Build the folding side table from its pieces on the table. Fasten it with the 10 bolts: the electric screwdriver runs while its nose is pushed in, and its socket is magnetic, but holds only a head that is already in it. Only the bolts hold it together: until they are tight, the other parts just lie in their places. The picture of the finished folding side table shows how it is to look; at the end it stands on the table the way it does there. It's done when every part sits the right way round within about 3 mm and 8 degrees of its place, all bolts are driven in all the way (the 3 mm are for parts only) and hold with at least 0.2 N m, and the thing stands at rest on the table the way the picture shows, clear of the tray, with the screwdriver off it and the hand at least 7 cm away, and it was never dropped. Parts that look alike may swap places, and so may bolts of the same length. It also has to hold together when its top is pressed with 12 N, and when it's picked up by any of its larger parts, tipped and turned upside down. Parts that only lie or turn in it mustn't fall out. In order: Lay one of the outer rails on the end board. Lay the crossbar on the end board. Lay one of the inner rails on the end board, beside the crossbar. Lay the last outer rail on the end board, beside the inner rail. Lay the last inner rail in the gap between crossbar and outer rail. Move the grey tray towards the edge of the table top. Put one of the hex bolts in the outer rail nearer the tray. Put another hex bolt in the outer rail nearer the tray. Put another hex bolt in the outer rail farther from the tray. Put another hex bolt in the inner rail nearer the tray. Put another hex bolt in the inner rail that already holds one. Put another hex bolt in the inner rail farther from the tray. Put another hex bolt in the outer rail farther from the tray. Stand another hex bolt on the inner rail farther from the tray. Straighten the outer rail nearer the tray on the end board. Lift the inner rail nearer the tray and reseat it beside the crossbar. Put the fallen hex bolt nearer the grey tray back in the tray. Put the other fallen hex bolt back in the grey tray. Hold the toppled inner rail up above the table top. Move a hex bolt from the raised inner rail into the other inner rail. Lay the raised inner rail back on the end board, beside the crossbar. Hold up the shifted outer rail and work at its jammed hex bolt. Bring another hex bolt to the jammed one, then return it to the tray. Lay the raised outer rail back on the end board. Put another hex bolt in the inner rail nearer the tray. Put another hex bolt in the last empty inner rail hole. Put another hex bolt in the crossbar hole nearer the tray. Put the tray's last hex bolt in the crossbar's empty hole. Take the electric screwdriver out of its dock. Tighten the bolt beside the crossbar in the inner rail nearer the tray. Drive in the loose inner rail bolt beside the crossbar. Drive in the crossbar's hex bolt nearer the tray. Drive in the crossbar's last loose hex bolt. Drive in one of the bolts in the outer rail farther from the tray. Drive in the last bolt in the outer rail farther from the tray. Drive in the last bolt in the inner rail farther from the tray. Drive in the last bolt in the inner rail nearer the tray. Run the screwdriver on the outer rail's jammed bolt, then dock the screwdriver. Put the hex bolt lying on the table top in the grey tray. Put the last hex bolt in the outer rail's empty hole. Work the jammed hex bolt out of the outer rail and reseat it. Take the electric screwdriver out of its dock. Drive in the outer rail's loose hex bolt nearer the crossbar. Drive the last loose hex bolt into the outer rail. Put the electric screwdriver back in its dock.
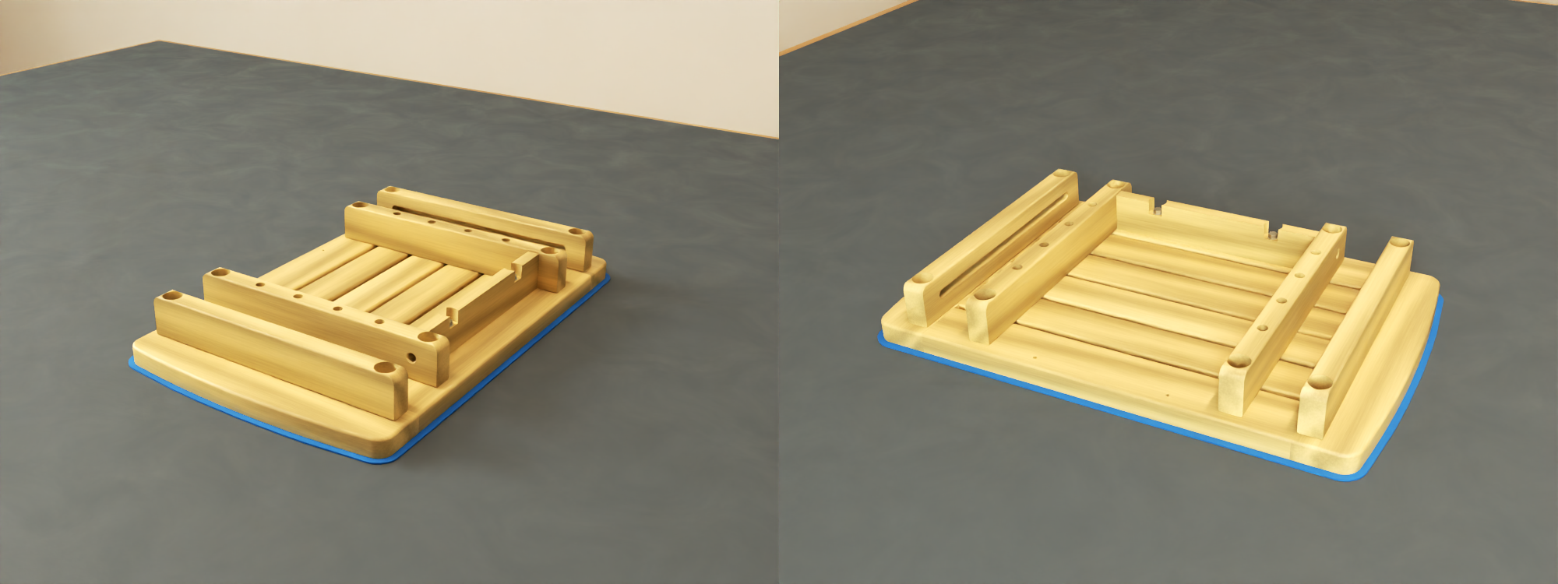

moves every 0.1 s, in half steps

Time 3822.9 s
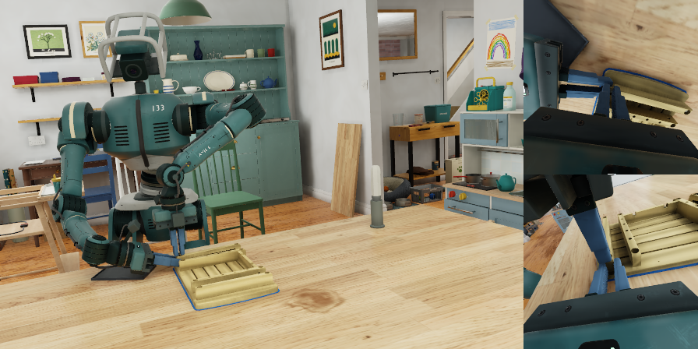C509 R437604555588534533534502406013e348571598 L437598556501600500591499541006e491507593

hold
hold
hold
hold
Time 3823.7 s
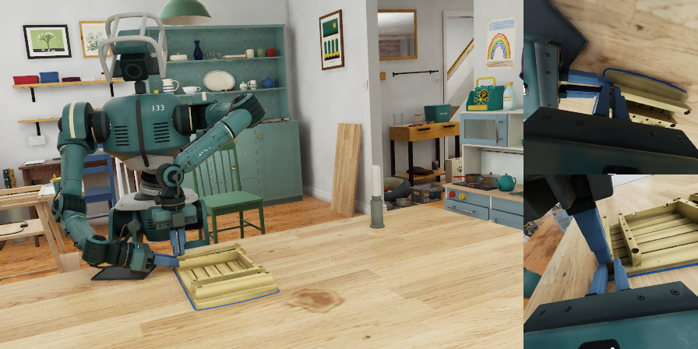C509 R437604555588534533534502406013e348571598 L437598556501600500591499541006e491507593

hold
hold
hold
hold
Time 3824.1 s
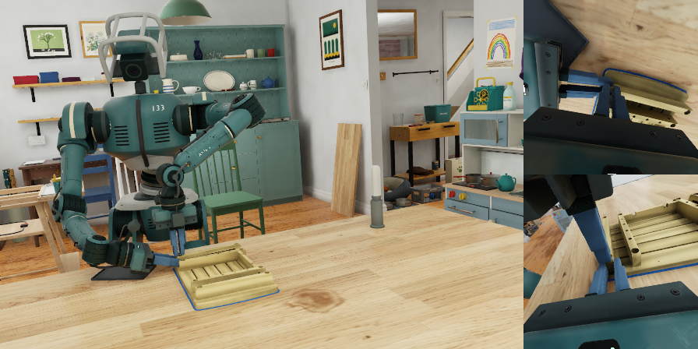C509 R437604555588533533534502406013e348571598 L437598556501600500591499541006e491507593

hold
hold
hold
hold
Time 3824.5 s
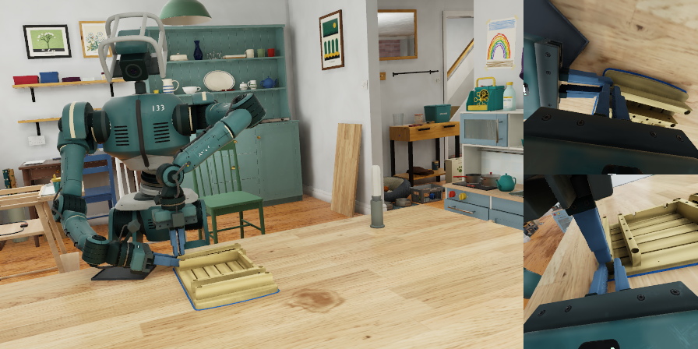C509 R437604555588533533534502406013e348571598 L437598556501600500591499541006e490507593

hold
hold
hold
hold
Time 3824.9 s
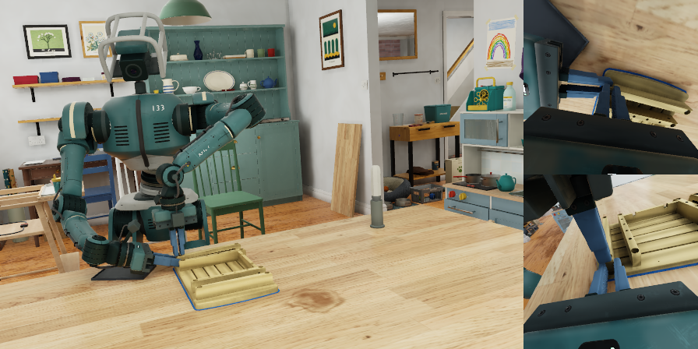C509 R437604555588533533534502406013e348571598 L437598556501600500591499541006e490507593

hold
hold
hold
hold
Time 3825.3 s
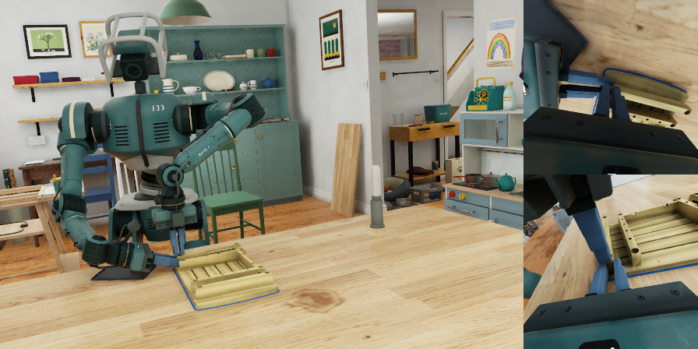C509 R437604555588533533534502406013e348571598 L437598556501600500591499541006e490507593

hold
hold
hold
hold
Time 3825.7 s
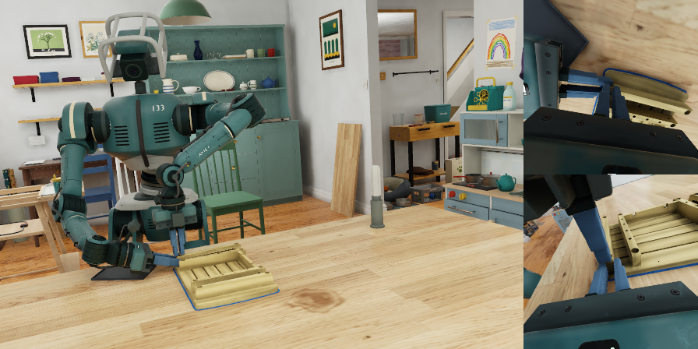C509 R437604555588533533534502406013e348571598 L437598556501600500591499541006e490507593

L501494498
hold
hold
hold
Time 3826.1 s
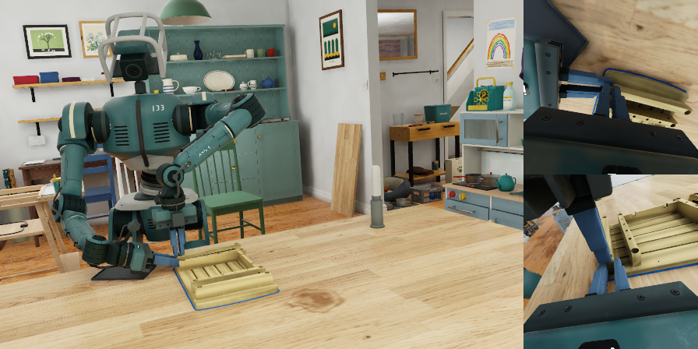C509 R437604555588533533534502406013e348571598 L437598556501600500591500541006e491507593

hold
hold
hold
hold
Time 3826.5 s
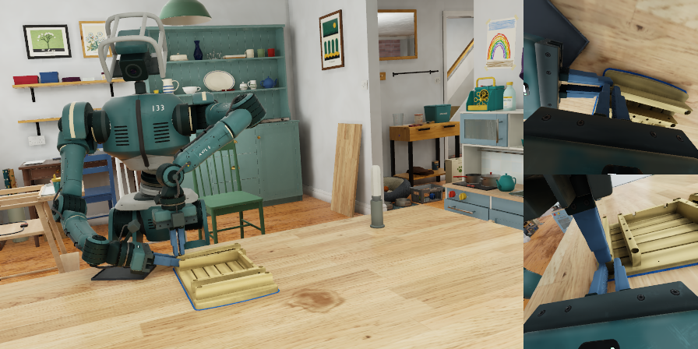C509 R437604555588533533534502406013e348571598 L437598556501600500591500541006e491507593

hold
hold
hold
hold
hold
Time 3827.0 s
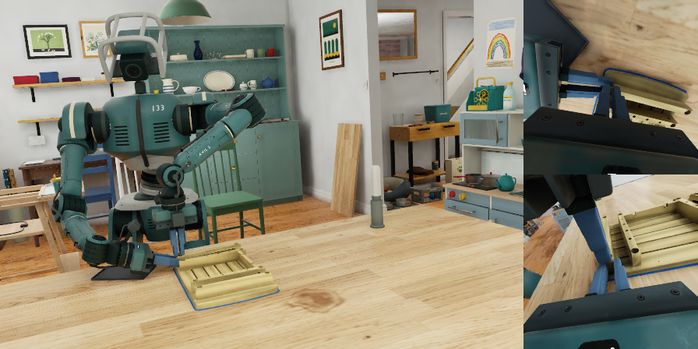C509 R437604555588534533534502406013e348571598 L437598556501600500591500541006e491507593

hold
hold
hold
hold
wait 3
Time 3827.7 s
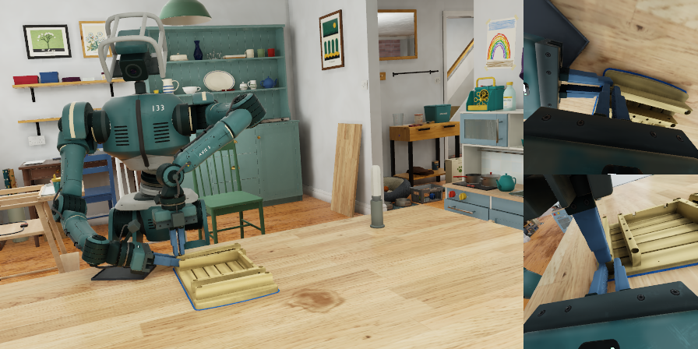C509 R437604555588534533534502406013e348571598 L437598556501600500591500541006e491507593

hold
hold
hold
hold
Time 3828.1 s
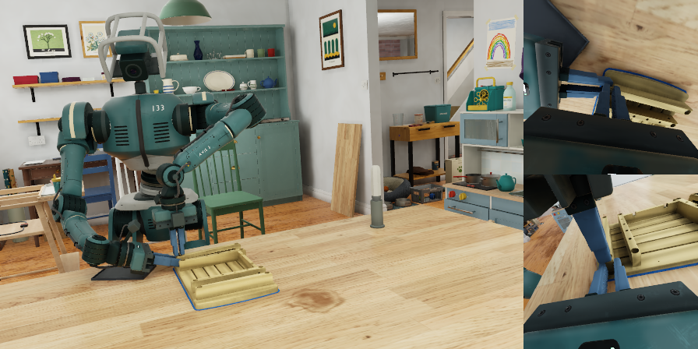C509 R437604555588534533534502406013e348571598 L437598556501600500591500541006e491507593

hold
hold
hold
hold
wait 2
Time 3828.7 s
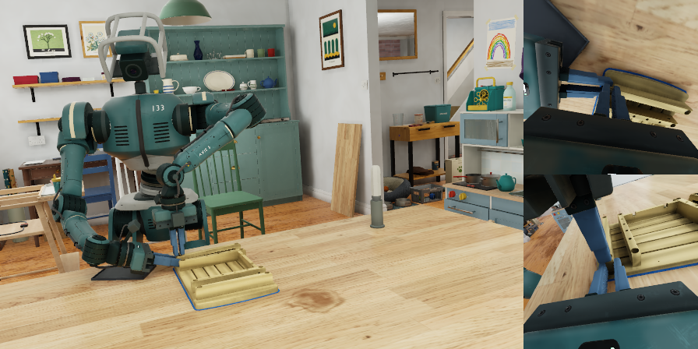C509 R437604555588534533534502406013e348571598 L437598556501600500591500541006e491507593

hold
hold
hold
hold
hold
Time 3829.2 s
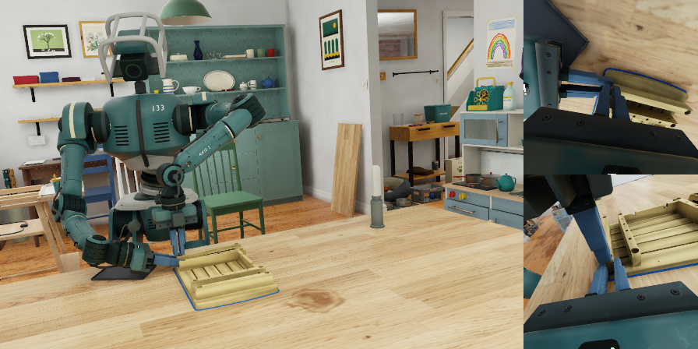C509 R437604555588534533534502406013e348571598 L437598556500600500591500541006e491507593

hold
R498516503 L500494500500498500500
hold
hold
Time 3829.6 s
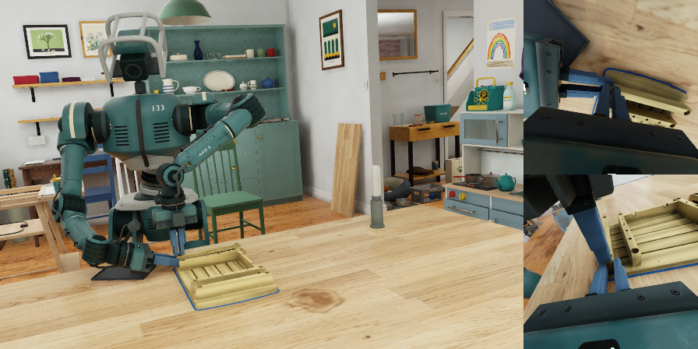C509 R437604555588534533534502406013e348572598 L437598556501600500591500542006e491507593

hold
hold
hold
hold
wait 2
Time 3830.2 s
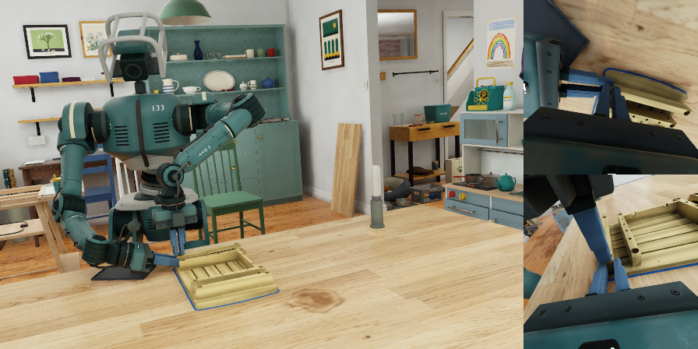C509 R437604555588534533534502406013e348572598 L437598556501600500591500542006e491507593

hold
hold
hold
hold
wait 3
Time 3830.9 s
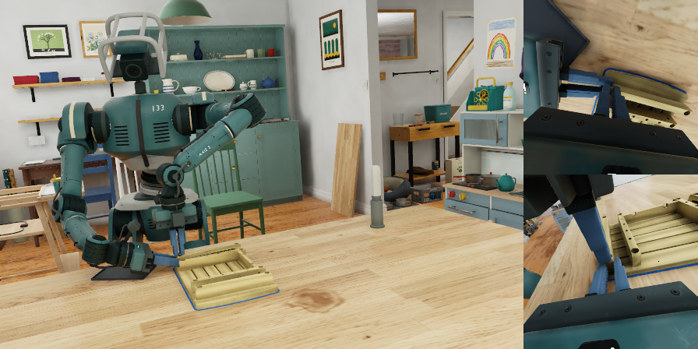C509 R437604555588533533534502406013e348572598 L437598556501600500591500542006e491507593

hold
hold
hold
hold
hold
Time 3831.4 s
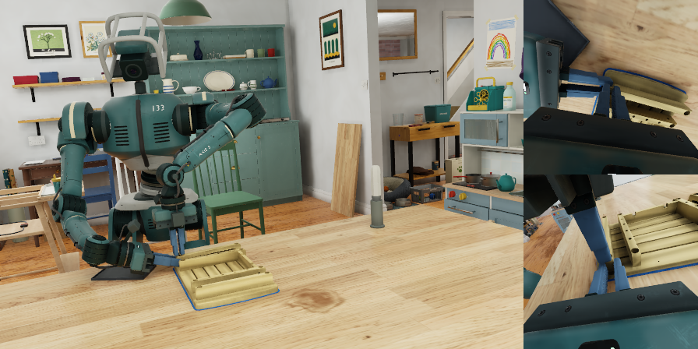C509 R437604555588534533534502406013e348572598 L437598556501600499591500542006e491507593

hold
hold
hold
hold
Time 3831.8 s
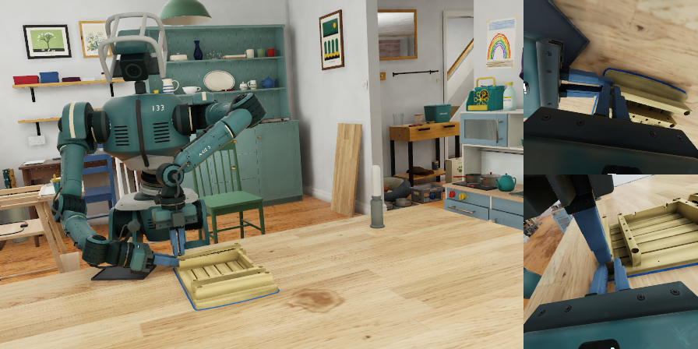C509 R437604555588534533534502406013e348572598 L437598556501600499591500542006e491507593

hold
hold
hold
hold
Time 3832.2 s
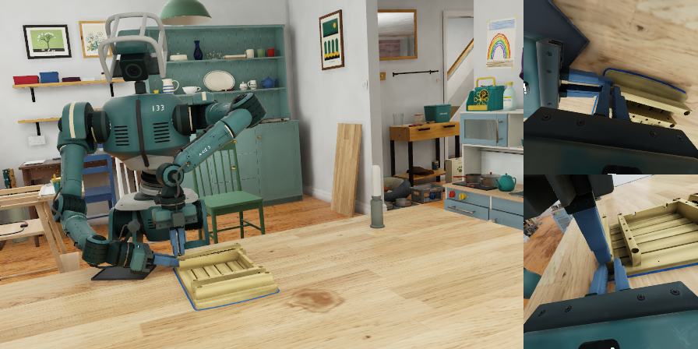C509 R437604555588534533534502406013e348572598 L437598556501600499591500542006e491507593

hold
hold
hold
hold
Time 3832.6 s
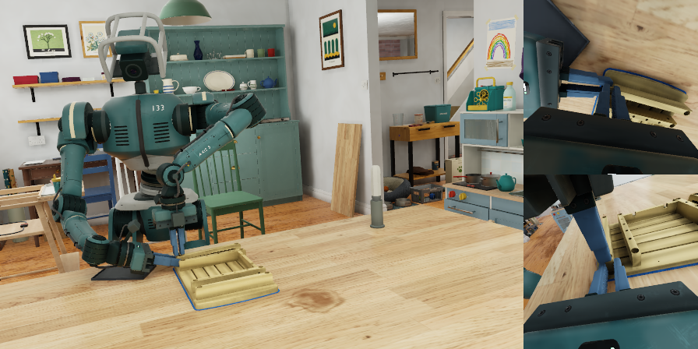C509 R437604555588534533534502406013e348572598 L437598556501600499591500542006e491507593

hold
hold
hold
hold
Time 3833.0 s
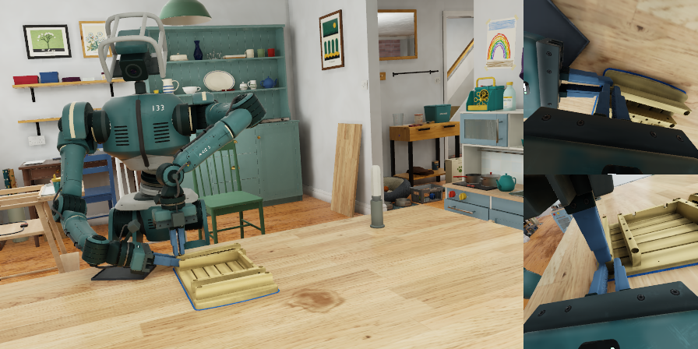C509 R437604555588534533534502406013e348572598 L437598556501600500591500542006e491507593

hold
hold
hold
hold
